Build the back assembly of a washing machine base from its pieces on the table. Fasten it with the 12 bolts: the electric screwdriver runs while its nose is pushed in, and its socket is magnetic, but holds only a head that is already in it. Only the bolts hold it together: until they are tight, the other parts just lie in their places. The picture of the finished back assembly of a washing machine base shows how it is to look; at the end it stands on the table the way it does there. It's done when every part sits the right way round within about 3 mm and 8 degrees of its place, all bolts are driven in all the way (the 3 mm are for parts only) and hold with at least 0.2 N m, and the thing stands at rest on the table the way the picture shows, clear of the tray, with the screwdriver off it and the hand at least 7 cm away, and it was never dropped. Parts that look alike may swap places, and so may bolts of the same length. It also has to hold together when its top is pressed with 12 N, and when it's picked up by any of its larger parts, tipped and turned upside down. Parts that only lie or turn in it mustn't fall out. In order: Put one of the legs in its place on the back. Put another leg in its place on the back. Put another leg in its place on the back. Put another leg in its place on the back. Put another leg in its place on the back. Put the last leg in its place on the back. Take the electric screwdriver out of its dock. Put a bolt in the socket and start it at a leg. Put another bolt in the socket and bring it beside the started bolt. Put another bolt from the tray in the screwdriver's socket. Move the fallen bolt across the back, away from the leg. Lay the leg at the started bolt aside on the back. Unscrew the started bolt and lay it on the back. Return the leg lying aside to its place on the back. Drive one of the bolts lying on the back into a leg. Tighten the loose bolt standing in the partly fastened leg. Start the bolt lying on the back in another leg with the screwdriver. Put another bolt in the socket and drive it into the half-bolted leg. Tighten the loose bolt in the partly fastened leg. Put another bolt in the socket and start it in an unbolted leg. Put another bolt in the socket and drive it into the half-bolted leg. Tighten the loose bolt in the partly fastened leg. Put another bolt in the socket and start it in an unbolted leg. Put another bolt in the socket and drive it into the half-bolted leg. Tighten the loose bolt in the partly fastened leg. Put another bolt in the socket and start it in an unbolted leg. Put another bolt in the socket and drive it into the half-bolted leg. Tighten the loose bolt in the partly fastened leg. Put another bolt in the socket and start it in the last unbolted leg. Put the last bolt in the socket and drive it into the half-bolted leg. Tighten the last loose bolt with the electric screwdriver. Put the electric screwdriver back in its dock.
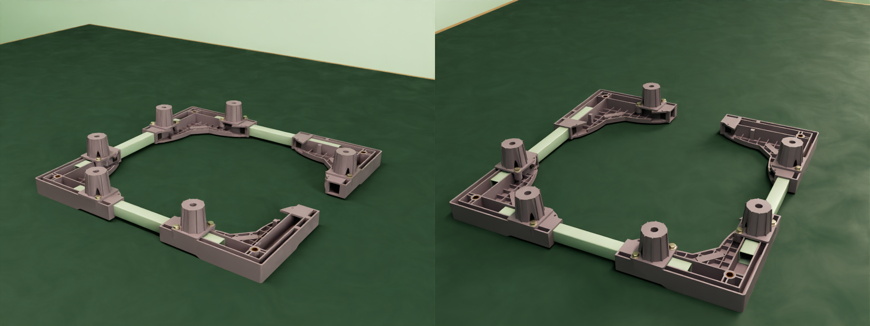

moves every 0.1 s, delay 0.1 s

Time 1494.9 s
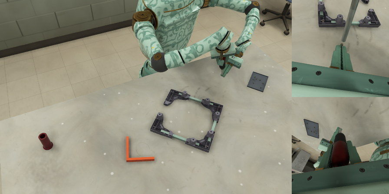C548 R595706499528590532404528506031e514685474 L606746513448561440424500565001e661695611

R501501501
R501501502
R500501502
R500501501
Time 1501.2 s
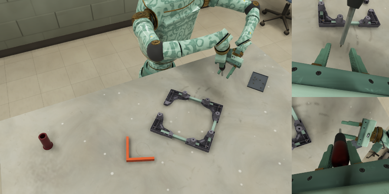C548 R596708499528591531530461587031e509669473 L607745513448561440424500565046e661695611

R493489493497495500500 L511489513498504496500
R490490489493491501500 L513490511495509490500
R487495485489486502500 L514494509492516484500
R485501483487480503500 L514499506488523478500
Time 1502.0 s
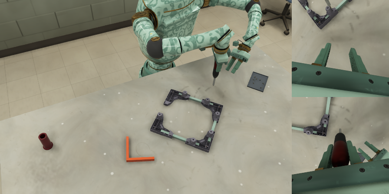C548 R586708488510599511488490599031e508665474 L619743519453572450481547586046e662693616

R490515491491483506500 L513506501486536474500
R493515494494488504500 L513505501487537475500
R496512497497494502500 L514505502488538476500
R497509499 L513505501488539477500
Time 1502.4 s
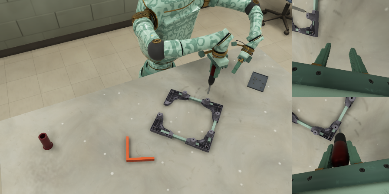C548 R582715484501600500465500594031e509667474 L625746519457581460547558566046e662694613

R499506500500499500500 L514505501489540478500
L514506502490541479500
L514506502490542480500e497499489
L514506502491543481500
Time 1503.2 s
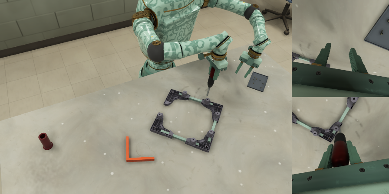C548 R582717483501600500464500593031e509669473 L637751520470594482584517448046e659696604

L513504502496545488500
L513505502496545489500
L513505502497546491500
L514505502498546492500
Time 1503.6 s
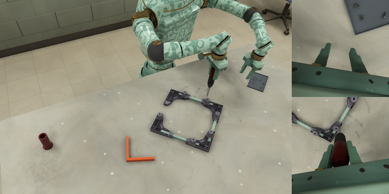C548 R582717483501600500464500593031e509669473 L642753521478597494533502405046e657698598

L514505501499547493500
L514504501500547495500
L515504502501546496500
L514505502502546498500
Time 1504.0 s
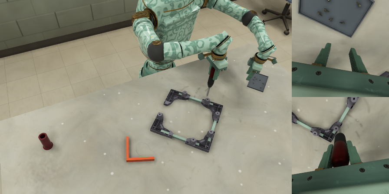C548 R582717483501600500464500593031e509669473 L649755522486599506463501407046e653700592

L513504501503547499500
L513504501504547500500
L513504502504546502500
L513504503505544503500
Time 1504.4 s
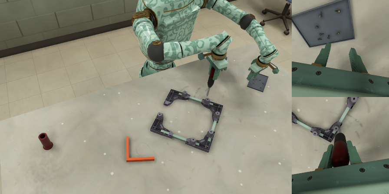C548 R582717483501600500464500593031e509669473 L655758523495598518411504454046e649702585

L512503502505539503500
L509502501504529502500
L505501501502518501500
L502500501501509501500
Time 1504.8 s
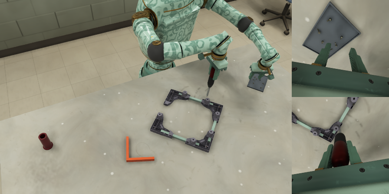C548 R582717483501600500464500593031e509669473 L660759524502597525400501504046e645704581

hold
L500499500
hold
hold
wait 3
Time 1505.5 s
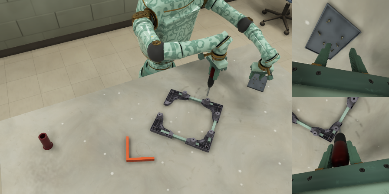C548 R582717483501600500464500593031e509669473 L660759524502597526400500509046e645704580

hold
hold
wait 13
R499500500
R498501500
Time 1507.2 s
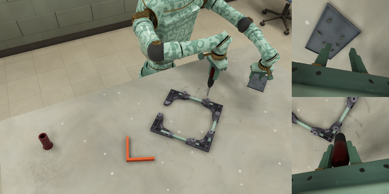C548 R582717483501600500464500593031e509669473 L660759524502597526400500509046e645704580

R497502500
R497503499
R498504499
R499504500
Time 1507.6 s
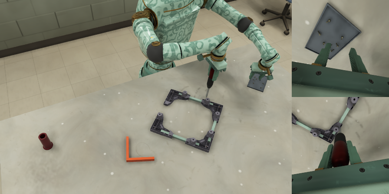C548 R581719483501600500464500593031e508670473 L660759524502597526400500509046e645704580

R500504501
R499503501
R499503500
R500503500
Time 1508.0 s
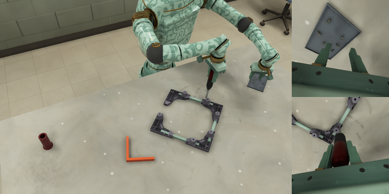C548 R581721483501600500464500593031e508672473 L660759524502597526400500509046e645704580

R500503500
R500503501
R499504501
R499504501
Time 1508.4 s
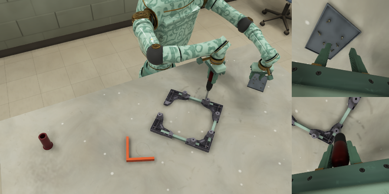C548 R581723482501600500464500593031e508673473 L660759524502597526400500509046e645704580

R500504500
R500504500
R499502501
R499498501
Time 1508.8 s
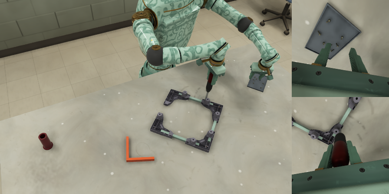C548 R581725482501600500464500593031e508675473 L660759524502597526400500509046e645704580

hold
hold
hold
hold
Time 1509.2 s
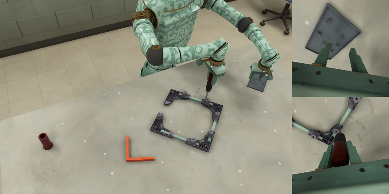C548 R581725482501600500464500593031e508674473 L660759524502597526400500509046e645704580

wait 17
R500499501
R501499502
hold
R499499501
hold
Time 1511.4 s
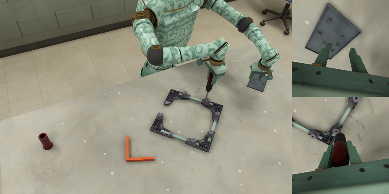C548 R581725483501600500464500593031e509674473 L660759524502597526400500509046e645704580

R499499500
hold
R500500500
hold
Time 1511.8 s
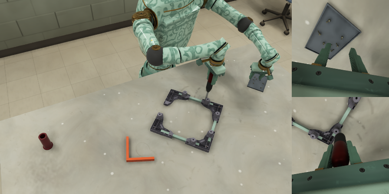C548 R581726483501600500464500593031e508675473 L660759524502597526400500509046e645704580

R500499501
hold
R499499501
hold
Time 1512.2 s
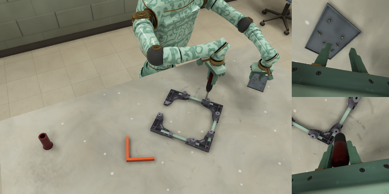C548 R581726483501600500464500593031e509674473 L660759524502597526400500509046e645704580

R499499500
hold
hold
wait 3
Re501491501
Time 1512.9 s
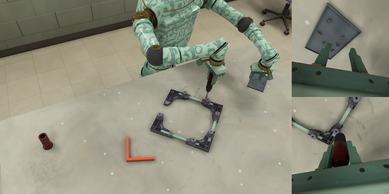C548 R581726483501600500464500593031e508675473 L660759524502597526400500509046e645704580

hold
hold
hold
hold
hold
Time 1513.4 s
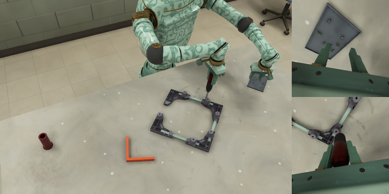C548 R581726483501600500464500593031e508672473 L660759524502597526400500509046e645704580

hold
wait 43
L500500500498501500463
R499501500 L500503500494504501500
R499502500 L500506501490506502500
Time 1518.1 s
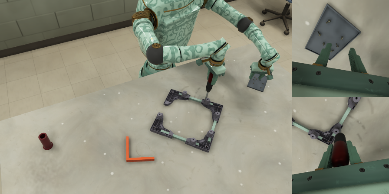C548 R581726483501600500464500593031e508673473 L660759524503597524401500510027e645704580

R500503500499500501500 L500508501486508503500
R500503500 L501509500486509503500
R499503500 L500509500489507502500
L499509500493505501500
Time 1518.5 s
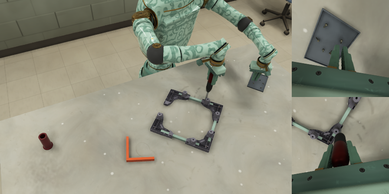C548 R581726483501600500464500593031e509673473 L661763524501600505403499522007e649710591

L500508500
L500507500499500500500
L500505500
L499504500
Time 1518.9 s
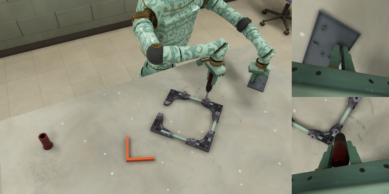C548 R581726483501600500464500593031e508673473 L661767524500600500403500525007e649713594

L499503500
L500502500
L500501501
L500501501500500500493
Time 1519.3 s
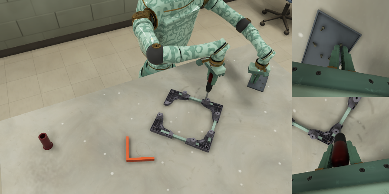C548 R581726483501600500464500593031e508673473 L661768524500600500403500525007e649714594

hold
hold
hold
hold
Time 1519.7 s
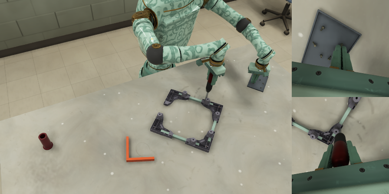C548 R581726483501600500464500593031e508673473 L661768524500600500403500525001e649714594

hold
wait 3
R499500500
R499499500 L500499500
L500496500
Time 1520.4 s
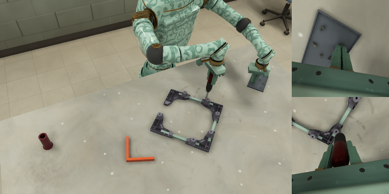C548 R581726483501600500464500593031e508673473 L661768524500600500403500525001e649714594

L500490500
R499500500 L500484500
L500480500
L500478500
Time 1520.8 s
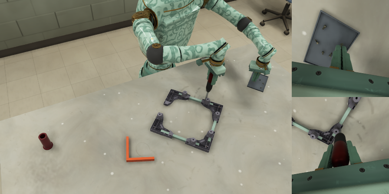C548 R581726483501600500464500593031e508673473 L661763524500600500403500525001e650712595

L500481500
L500487500
L499492500
hold
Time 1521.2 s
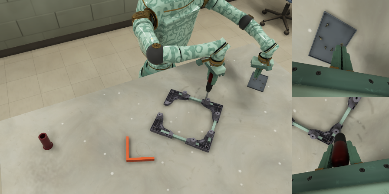C548 R581726483501600500464500593031e508673473 L661756524500600500403500525001e652708594

hold
hold
hold
hold
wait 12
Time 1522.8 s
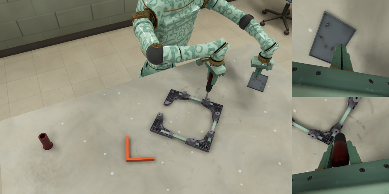C548 R581726483501600500464500593031e508673473 L661756524500600500403500525001e652708594

hold
hold
hold
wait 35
L498499500499496501500
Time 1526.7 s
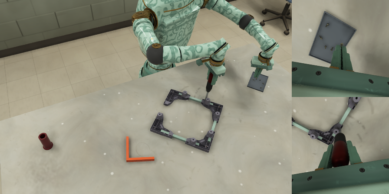C548 R581726483501600500464500593031e508673473 L661756524500600500403500525001e652708594

R500500501 L496499500497491503500
R498501505496500499500 L494498499495484506500
R496501509492500498500 L492497499493477509500
R495501513490500496500 L489496498492471512500
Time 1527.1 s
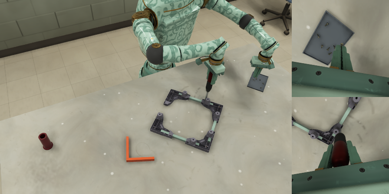C548 R581726484503600496464505593031e508672473 L659755523494600494400495507001e653708596

R494502515488500496500 L489496498492467515500
R495502516488500496500 L489496498493467518500
R495503515488500496500 L489496498495467519500
R495504515488500495500 L488496498497467520500
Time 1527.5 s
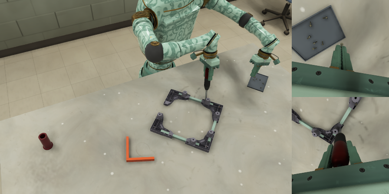C548 R578727491509597478465523591031e507670473 L654754522478595477413471461001e654711604

R494503515488500495500 L487495498498467521500
R495502512490500496500 L487495499502466521500
R496501509493500497500 L487495500506464521500
R497499505496500498500 L487495500510463521500
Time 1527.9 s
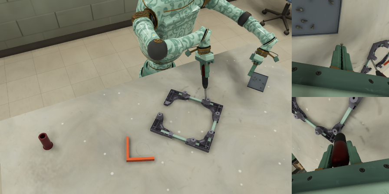C548 R576728496515591463467541585031e509667474 L648751521466586462457450425001e655714612

R498498504498500499500 L487496501512462522500
R499497503499500500500 L487496501514462522500
R499496502 L487496501515462523500
R499494501 L487496501516461524500
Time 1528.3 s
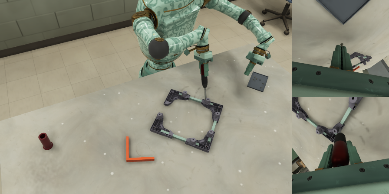C548 R575728498516590460468543584031e510666474 L643749520462582457522463410001e656713616

R500491501 L487495502516462524500
R501485499503500501500 L487495502516463524500
R502481497505500502500 L486496501517463524500
R501483498504500501500 L486496501517464525500
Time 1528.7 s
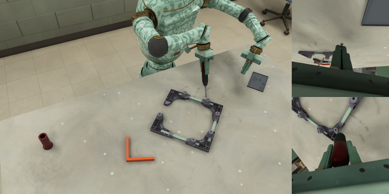C548 R576723497515592463467540586031e510664475 L638748520459578453576501435001e657711619

R501486500502500500500 L487495501517464525500
R503482501504501498500 L487495501518464526500
R506477501509502497500 L486495501518465526500
R511474500514502495500 L486495501518465526500
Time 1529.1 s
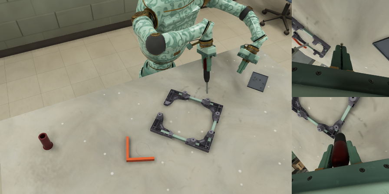C548 R577716497516594470468534589031e507661475 L632746520456575450589545489001e658709621

R515473499518503494500 L487496501518466527500
R517473499521504494500 L487496501519466527500
R518474500522504495500 L487495501519466528500
R518478501522504495500 L487495501519467528500
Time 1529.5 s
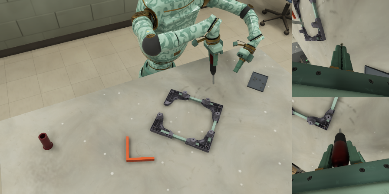C548 R584705497522598498475508596031e504661474 L627745521454571447555570546001e659707622

R520483502522504496500 L487495501520468528500
R518491502519504497500 L486496501520468529500e503492502
R515498503514503497500 L487496501520468529500
R511505505509501498500 L487495502521469529500
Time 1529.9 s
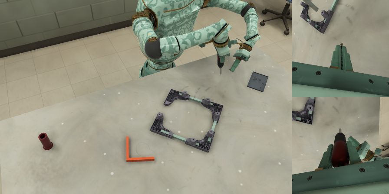C548 R592699497527593526480479596031e506665474 L621744521451566444493561579001e660704623

R508509506504501499500 L488495502521470529500
R504508505 L488496500520472528500
R502506504500500500500 L487497498518474526500
L485501494514481519500
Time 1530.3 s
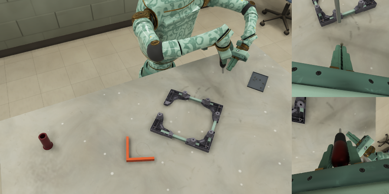C548 R595703499529591531481474595031e509669473 L615742522449563441438521576001e661702624

L484504489509487513500
L485506486505493507500
L486507487
L489506490
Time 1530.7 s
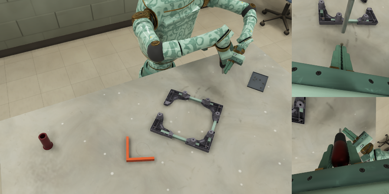C548 R595704499528591531480474595031e509669473 L609744517448561440425500566001e660703619

L492504493
L496502497
hold
hold
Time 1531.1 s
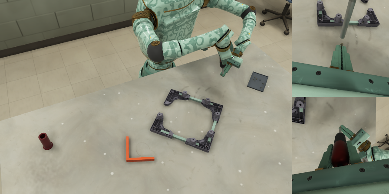C548 R595704499528591531480474595031e509669473 L606746514448561440425500566001e659704614

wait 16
R499500501
R498502502
R498504503
R498504503
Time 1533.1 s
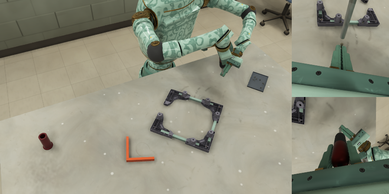C548 R595705500528591531480474595031e509670473 L606746514448561440425500566001e659704614

R499504503
R500503502
R501502501
R501501501
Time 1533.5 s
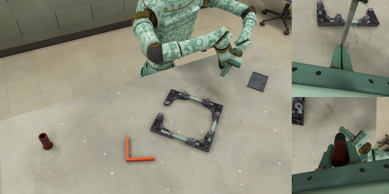C548 R595707501528591531480474595031e509671473 L606746514448561440425500566001e659704614

R500501502
R499501502
R499501500
hold
